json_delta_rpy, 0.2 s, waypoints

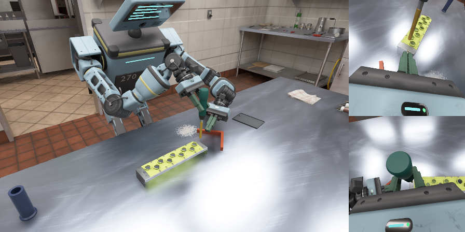R 660 5 230, 71 14 -69, 19 -98 0, 29. L 634 72 88, 29 -82 -49, -94 -34 1, 2. Base. Camera 1175 -518 601, -70 52 -49, 60 80 0

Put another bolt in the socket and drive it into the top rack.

{"right": {"position": {"x": -0.6, "y": -0.2, "z": 0.5}, "rotation": {"roll": 0.0, "pitch": -0.1, "yaw": 0.0}, "grip": 0.00}, "left": {"position": {"x": 7.6, "y": -25.5, "z": -14.8}, "rotation": {"roll": -1.5, "pitch": -0.9, "yaw": 0.1}, "grip": 0.00}, "base": {"forward": 0.0, "left": -0.2, "turn_left": 0.0}}
